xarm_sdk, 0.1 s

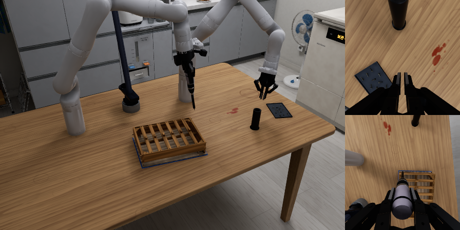R 354 168 310, 2 17 -99, 98 -19 -2, 31. L 397 609 115, 6 -17 -98, -82 -58 5, 7. Camera 1466 -515 955, -74 39 -55, 48 88 -1
right.set_servo_cartesian([354.2, 168.3, 310.2, -179.1, -9.8, 79.2])
right.set_gripper_position(310)
left.set_servo_cartesian([396.9, 608.9, 114.7, 177.2, -9.7, -54.3])
left.set_gripper_position(71)

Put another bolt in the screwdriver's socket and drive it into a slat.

right.set_servo_cartesian([345.3, 165.8, 303.7, -178.9, -4.5, 68.3])
right.set_gripper_position(213)
left.set_servo_cartesian([431.3, 651.4, 99.8, 178.3, -4.5, -47.4])
left.set_gripper_position(85)
